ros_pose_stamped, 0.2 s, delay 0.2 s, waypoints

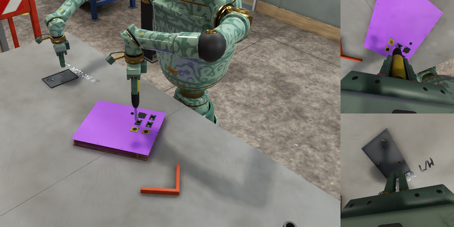R 428 -477 66, 0 3 -100, -36 -93 -2, 9. L 435 76 210, -1 1 -100, -69 -72 0, 30. Base. Camera 1139 922 972, -57 -53 -63, -71 71 4
right_pose: {position: {x: 0.4284, y: -0.4768, z: 0.0655}, orientation: {x: -0.983, y: 0.181, z: 0.004, w: 0.013}}
right_gripper: {position: 0.0093}
left_pose: {position: {x: 0.4349, y: 0.0756, z: 0.2100}, orientation: {x: -0.928, y: 0.374, z: 0.004, w: 0.002}}
left_gripper: {position: 0.0298}
base: {forward: 0.0000, left: 0.0000, turn_left: 0.000}

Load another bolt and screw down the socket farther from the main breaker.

right_pose: {position: {x: 0.4255, y: -0.4853, z: 0.0335}, orientation: {x: -0.981, y: 0.194, z: 0.002, w: 0.000}}
right_gripper: {position: 0.0096}
left_pose: {position: {x: 0.4348, y: 0.0755, z: 0.2111}, orientation: {x: -0.928, y: 0.372, z: 0.005, w: 0.002}}
left_gripper: {position: 0.0200}
base: {forward: 0.0000, left: -0.0001, turn_left: 0.000}
